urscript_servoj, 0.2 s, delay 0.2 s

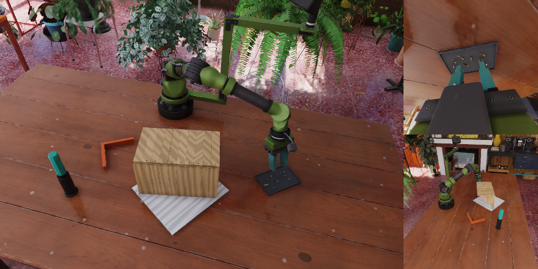R joints -32 58 55 77 -81 70 -143, 278 494 62, 19 16 -97, -64 77 0, 37. Camera 1028 377 887, -70 -17 -70, -25 97 2
servoj([-0.5583, 1.0115, 0.9551, 1.3482, -1.4083, 1.2268, -2.4927])
rq_move(155)

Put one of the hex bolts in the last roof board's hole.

servoj([-0.5685, 1.0373, 0.9355, 1.3728, -1.4258, 1.1813, -2.4393])
